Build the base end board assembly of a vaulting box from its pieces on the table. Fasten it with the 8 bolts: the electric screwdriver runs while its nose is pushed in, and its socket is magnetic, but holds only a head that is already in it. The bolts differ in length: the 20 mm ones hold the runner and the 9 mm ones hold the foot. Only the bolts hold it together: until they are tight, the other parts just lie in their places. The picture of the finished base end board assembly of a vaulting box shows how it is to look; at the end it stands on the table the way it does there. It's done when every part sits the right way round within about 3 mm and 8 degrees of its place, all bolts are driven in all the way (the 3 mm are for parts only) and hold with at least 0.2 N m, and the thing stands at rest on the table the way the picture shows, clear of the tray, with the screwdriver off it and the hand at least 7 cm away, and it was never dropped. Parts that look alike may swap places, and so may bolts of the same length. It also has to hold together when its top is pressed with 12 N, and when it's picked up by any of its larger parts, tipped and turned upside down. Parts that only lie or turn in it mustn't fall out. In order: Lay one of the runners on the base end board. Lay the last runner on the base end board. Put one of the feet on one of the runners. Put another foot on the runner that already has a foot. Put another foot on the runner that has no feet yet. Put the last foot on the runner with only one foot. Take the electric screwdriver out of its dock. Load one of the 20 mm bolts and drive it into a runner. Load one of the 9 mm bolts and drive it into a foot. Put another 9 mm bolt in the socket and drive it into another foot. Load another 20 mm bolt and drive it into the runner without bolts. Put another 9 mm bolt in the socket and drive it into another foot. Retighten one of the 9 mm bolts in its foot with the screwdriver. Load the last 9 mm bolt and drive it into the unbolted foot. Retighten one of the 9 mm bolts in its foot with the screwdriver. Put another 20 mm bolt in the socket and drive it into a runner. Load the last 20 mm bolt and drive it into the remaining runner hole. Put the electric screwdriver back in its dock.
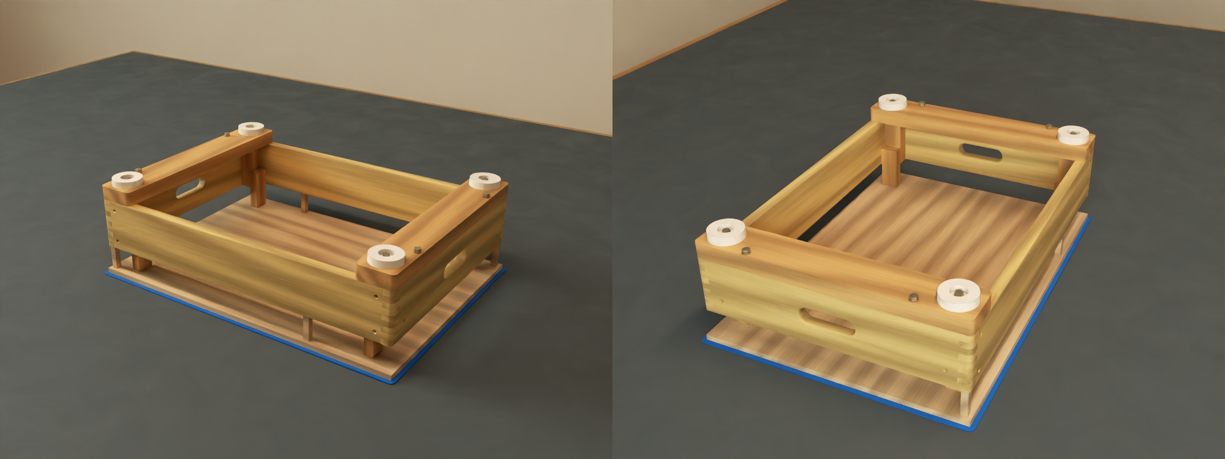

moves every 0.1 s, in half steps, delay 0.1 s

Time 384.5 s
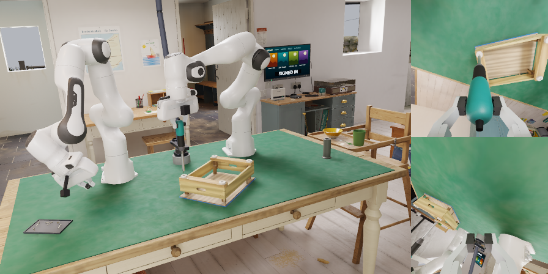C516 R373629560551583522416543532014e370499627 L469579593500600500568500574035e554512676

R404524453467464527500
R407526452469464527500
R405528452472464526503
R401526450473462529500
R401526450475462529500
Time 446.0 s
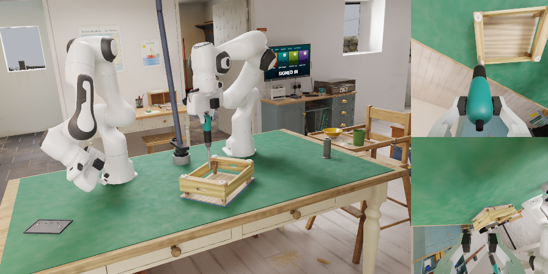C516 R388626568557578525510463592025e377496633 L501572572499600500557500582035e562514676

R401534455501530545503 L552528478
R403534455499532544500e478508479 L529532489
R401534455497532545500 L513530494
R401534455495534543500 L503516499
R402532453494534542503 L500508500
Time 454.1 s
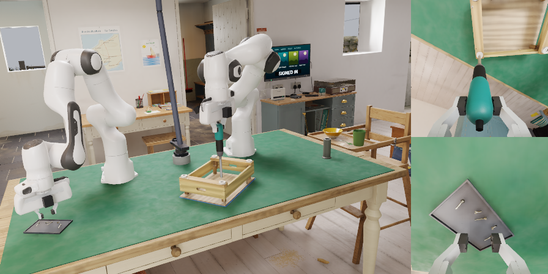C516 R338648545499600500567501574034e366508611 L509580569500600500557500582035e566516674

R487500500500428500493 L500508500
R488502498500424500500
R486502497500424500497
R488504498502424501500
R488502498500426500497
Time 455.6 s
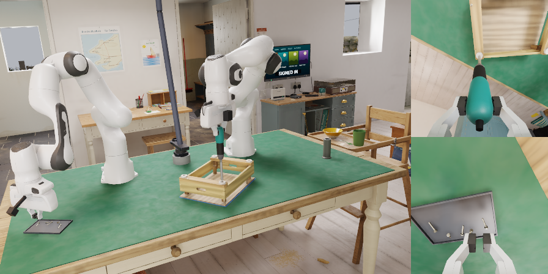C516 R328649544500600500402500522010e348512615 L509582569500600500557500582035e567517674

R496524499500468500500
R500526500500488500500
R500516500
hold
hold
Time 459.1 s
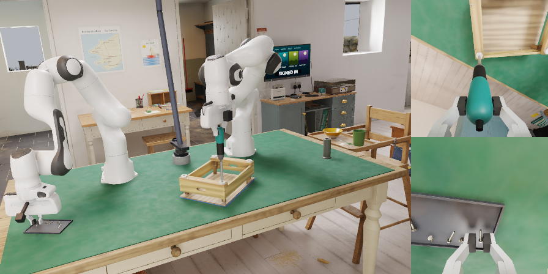C516 R327655545500600500400500499010e345515612 L510583569500600500557500582035e567517673

L500502500
R500504500 L500504500
R500504500 L500506500
R500506500
hold
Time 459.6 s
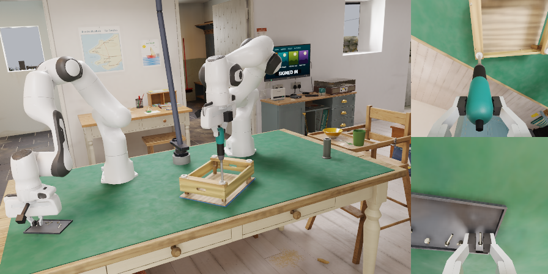C516 R327657545500600500400500499010e345516612 L510583569500600500557500582035e567517673

hold
L502504501
hold
hold
hold
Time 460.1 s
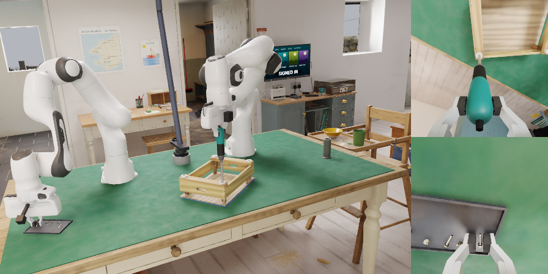C516 R327657544500600500400500499010e345516611 L510583569500600500557500582035e567517673

L500504500
hold
hold
hold
L500500500
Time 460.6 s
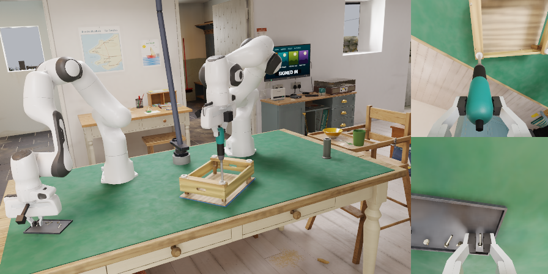C516 R327657544500600500400500499010e345516611 L510583569500600500557500582035e567517673

L500496500
L500496500
L501494498
hold
hold
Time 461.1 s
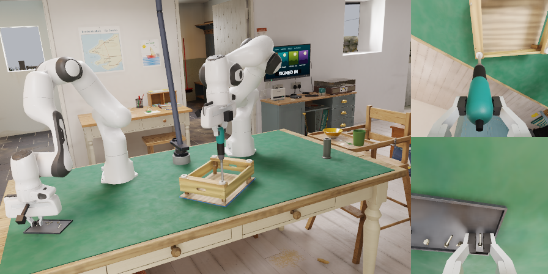C516 R327657544500600500400500499010e345516611 L510583569500600500557500582035e567517673

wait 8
L497498501
L495500502
L495502502
L499504502
L502504501
L501504498
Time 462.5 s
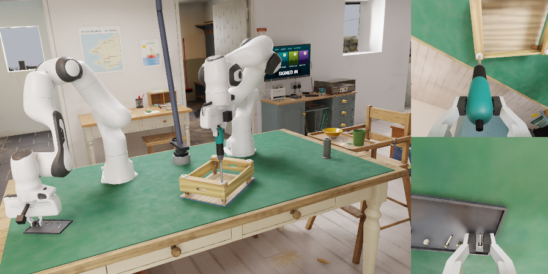C516 R327657544500600500400500499010e345516611 L509583569500600500557500582035e567517673

hold
hold
L502504501
hold
hold
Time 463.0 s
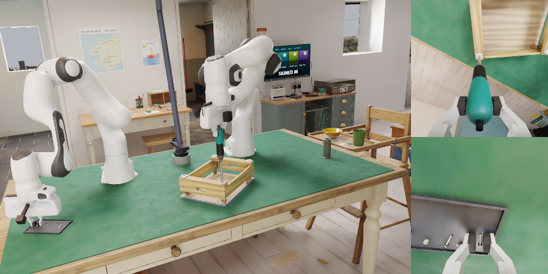C516 R327657544500600500400500499010e345516611 L509583569500600500557500582035e567517673

hold
hold
hold
hold
L500502500
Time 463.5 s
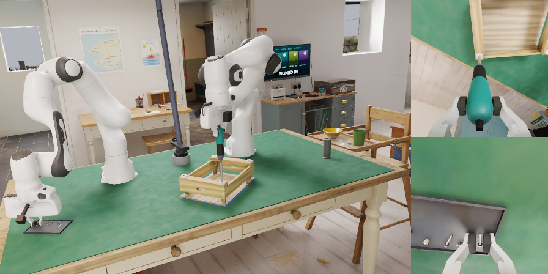C516 R327657544500600500400500499010e345516611 L509583569500600500557500582035e567517673

L501498498
L501496498
hold
L498494499
hold
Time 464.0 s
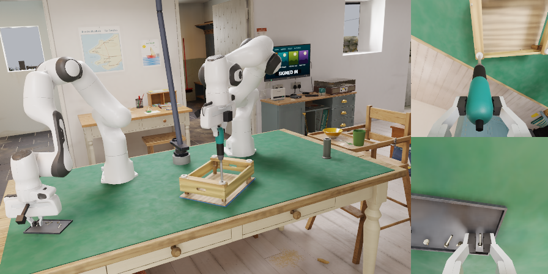C516 R327657544500600500400500499010e345516611 L509583569500600500557500582035e566517673

hold
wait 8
L502500501
L502502501
L502502501
L499504502
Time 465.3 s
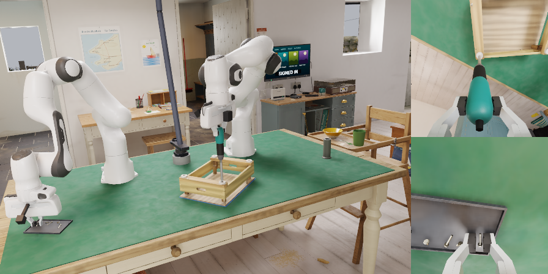C516 R327657544500600500400500499010e345516611 L509583569500600500557500582035e566517673

L500504500
L500504500
hold
hold
hold
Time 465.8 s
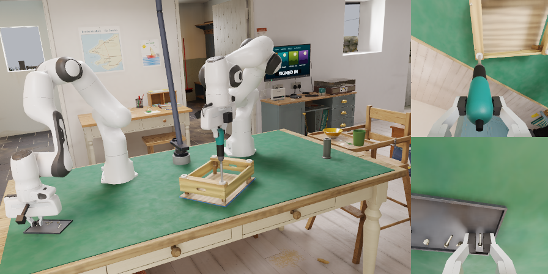C516 R327657544500600500400500499010e345516611 L509584569500600500557500582035e567517673

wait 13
L500500500
L500502500
L502504501
L502504501
L502506501
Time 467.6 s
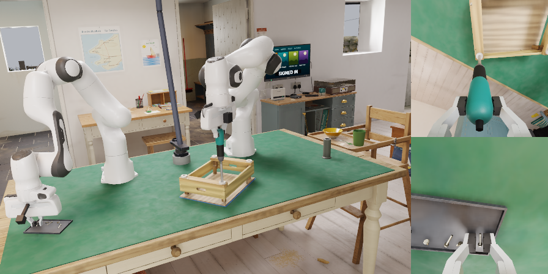C516 R327657544500600500400500499010e345516611 L509584569500600500557500582035e567517673

L500510500
L500512500
hold
L502510501
hold
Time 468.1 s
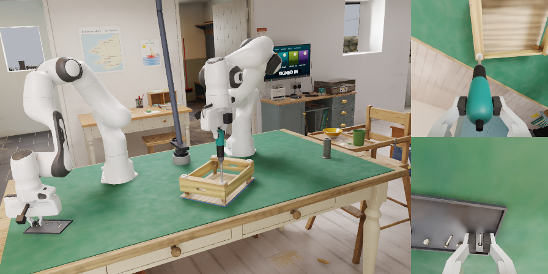C516 R327657544500600500400500499010e345516611 L509585569500600500557500582035e567517673

L502510501
L499510502
L497512501
L498512499
hold
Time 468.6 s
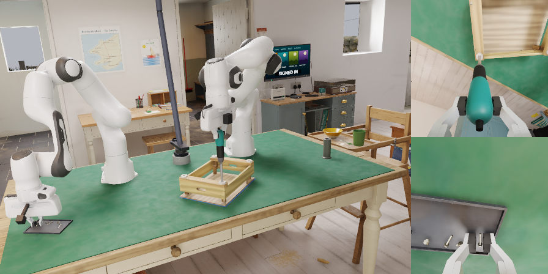C516 R327657544500600500400500499010e345516611 L509586569500600500557500582035e566517673

hold
L502510501
hold
hold
hold
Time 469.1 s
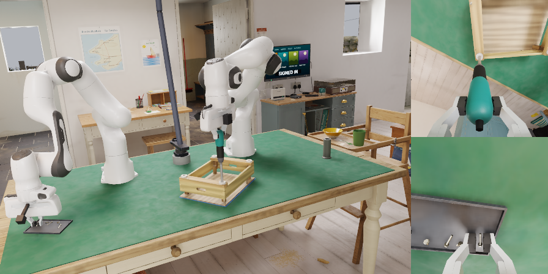C516 R327657544500600500400500499010e345516611 L509586569500600500557500582035e566517673

hold
hold
hold
hold
hold
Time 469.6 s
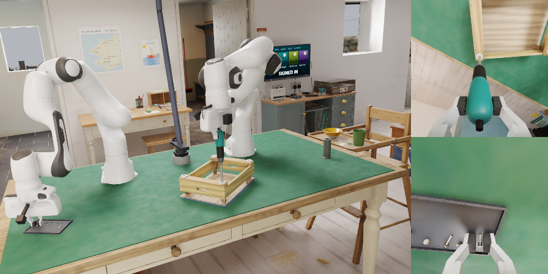C516 R327657544500600500400500499010e345516611 L509586569500600500557500582035e566517673

hold
hold
hold
hold
hold
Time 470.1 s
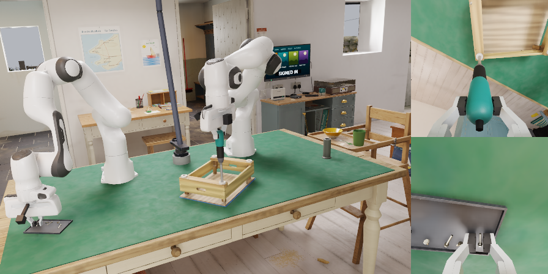C516 R327657544500600500400500499010e345516611 L509586569500600500557500582035e566518673

hold
hold
hold
hold
hold
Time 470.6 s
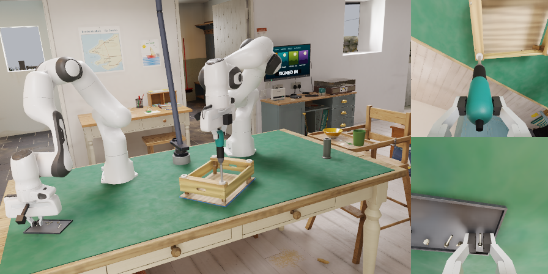C516 R327657544500600500400500499010e345516611 L509586569500600500556500583035e567517673

hold
hold
hold
hold
hold
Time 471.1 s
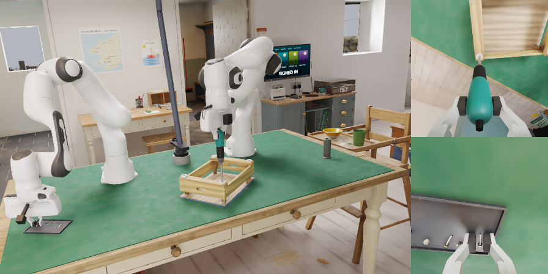C516 R327657544500600500400500499010e345516611 L509586569500600500557500582035e567518673

hold
hold
hold
hold
hold
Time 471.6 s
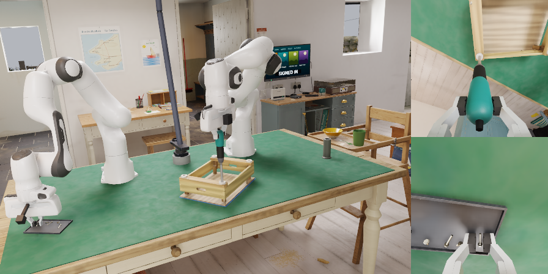C516 R327657544500600500400500499010e345516611 L509586569500600500557500582035e566518673

hold
hold
hold
hold
hold
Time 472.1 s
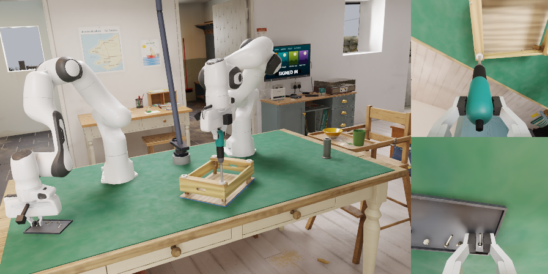C516 R327657544500600500400500499010e345516611 L509586569500600500557500582035e566518673

hold
R500500500500500500490 L500506500
L500500500
L502496501
L502496501
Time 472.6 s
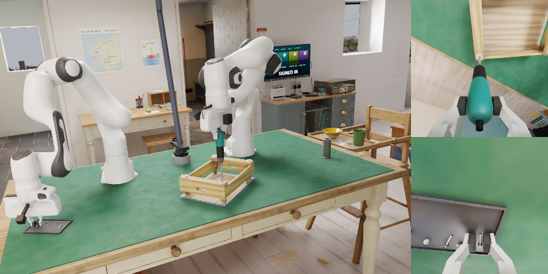C516 R327657544500600500400500499002e345516611 L509585569500600500557500582035e566517673

L502496501
L500494500
L498486499
L499472497
L498462499
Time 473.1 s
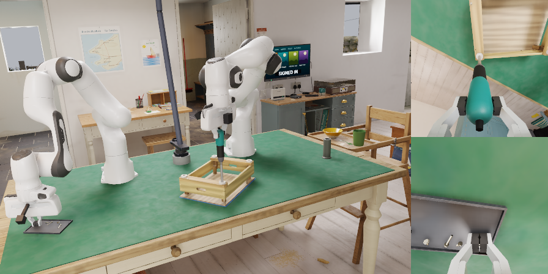C516 R327657544500600500400500499002e345516611 L509584569500600500557500582035e566517673

R502496501 L500464500
R502492501 L503472499
R500486500 L503486499
R498482499
R498476499
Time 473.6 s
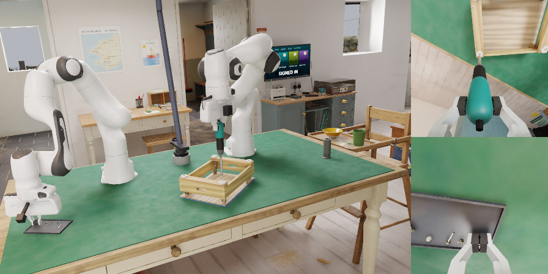C516 R327655545500600500400500499002e345515613 L509577569500600500557500582035e565516674

R500478500
hold
hold
hold
hold
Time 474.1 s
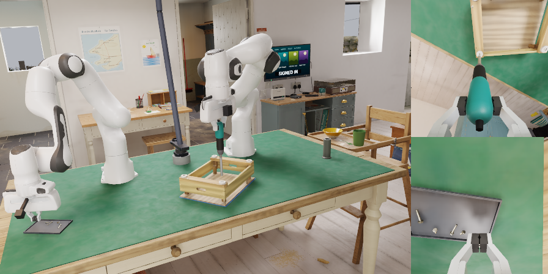C516 R327652544500600500400500499002e346513615 L509577569500600500557500582035e565516674

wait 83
R500498500 L500496500
R500486500 L495486502
R501470503501502498500 L487474506
R524458511503508491500 L465466515500496500500
R552454520509516482500 L440464526500494500500
R579460530516524474500 L420466535500492500500e475488506
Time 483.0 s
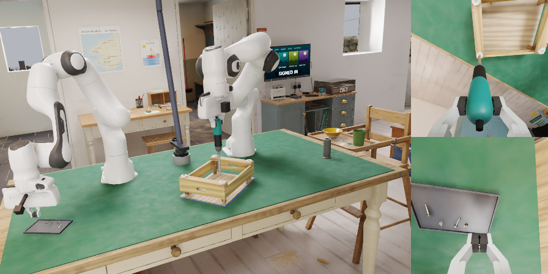C516 R331645546505600501400505503002e350508620 L505572571499600500555500583035e562514676

R591468536520528469500 L414466540498492499500
R600474542522528467500 L414466540500490500500
R603472545525528466500 L410464538500490500500
R605472545526528467500 L410464538500492500500
R606474544528526468500e523488514 L408464540499492502500
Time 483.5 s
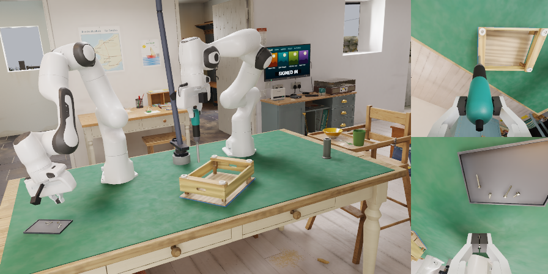C516 R355637556533593513409528531002e359501627 L482564581500600500548500588035e553511677

R604476541530526468500 L410464540499490502500
R603474538532526469500 L410466538500490500500
R601470540534524470500 L413464537500492500500
R600468546534522470500 L414466533500492500500
R600468546536520470500 L429474528498494499500
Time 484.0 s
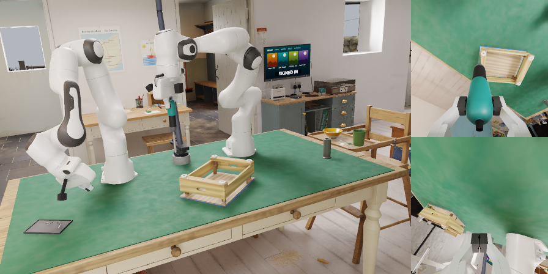C516 R382630567560575526429537560002e366499629 L458555591500600500540500592035e541512675

R602470542538518471500 L445488523498494499500
R602472540540518472500 L468504514
R602472540540516472500e493504491 L485516505
R601472544541514474500 L498514499
R600470548541514474500
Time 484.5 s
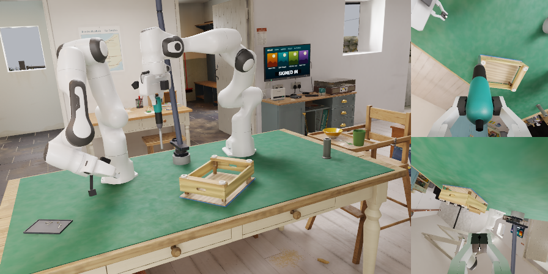C516 R409622578581548535449527581002e367499628 L448555595500600499537501593035e537513675

R599470545541512474500 L500498500
R597472543543510475500e474518472
R596476540538506477500
R595478542530504481500
R585484536521502488500
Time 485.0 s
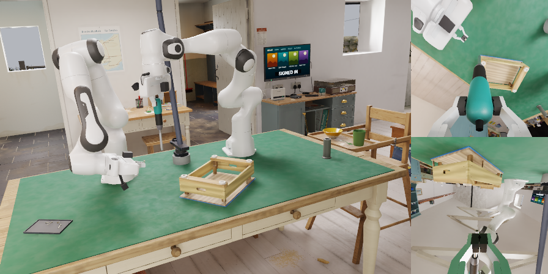C516 R434615589590517539459505591002e364502622 L448555595500600499537501593035e537513675

R570492529513502494500
R551500522
R534502518
R518502510
hold
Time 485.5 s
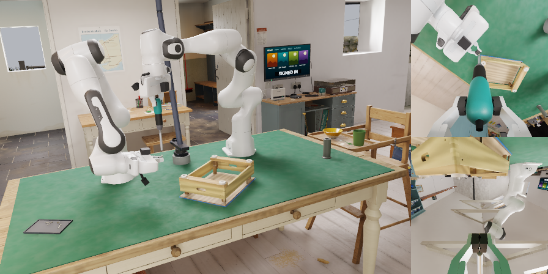C516 R448614595591510539460500592002e367503619 L448555595500600499537501593035e537513675

hold
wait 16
L502502501500490500500
L504508501500474500500
L506514502500464500500e506498502
L503514503500464500500
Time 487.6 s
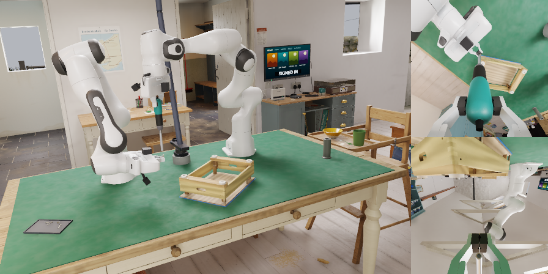C516 R449614595591510539460500592002e367503619 L448556596500600499525501597035e538512675

L503512503502474501500
L501508503500488500500
L503506499
L500504500500500500500
hold
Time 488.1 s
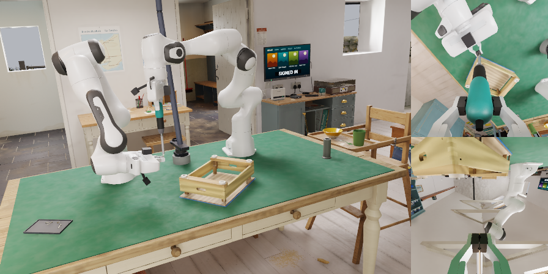C516 R449614595591510539460500592002e367503619 L449559596500600499509501600035e538512676

hold
hold
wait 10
L498502499
L496504499500502500500
L498504499500516500500
